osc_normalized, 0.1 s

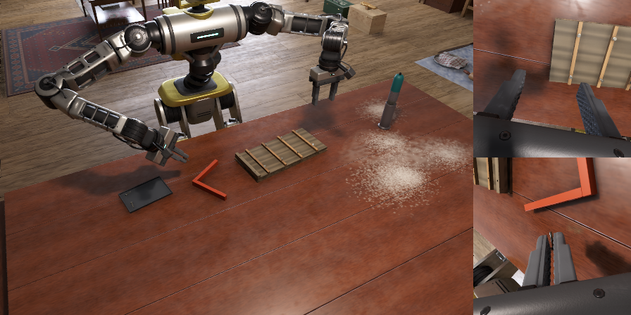R 322 -189 84, -6 64 -76, 43 -67 -60, 6. L 359 319 190, 0 0 -100, 0 -100 0, 60. Base. Camera 1241 -427 880, -69 32 -65, 43 90 -1

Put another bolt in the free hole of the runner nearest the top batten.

[0.004, 0.106, 0.016, 0.001, 0.169, -0.187, 1.00, 0.000, 0.000, 0.000, 0.000, 0.000, 0.000, -0.09, 0.000, 0.000, 0.000]
